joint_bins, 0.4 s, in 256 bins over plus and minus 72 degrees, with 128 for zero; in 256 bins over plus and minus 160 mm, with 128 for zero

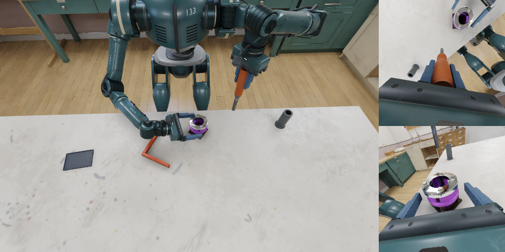R joints 38 19 -51 78 -67 64 -81, 427 71 54, -24 94 -24, 97 25 0, 105. L joints 104 55 -80 112 -73 107 5, 396 235 274, 0 -1 -100, -82 -58 1, 34. Torso joints 324. Base. Camera 882 43 724, -56 0 -83, 2 100 -1

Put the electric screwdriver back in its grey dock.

135 140 130 139 128 133 140 243 125 148 131 121 121 134 99 3 128 128 128 128
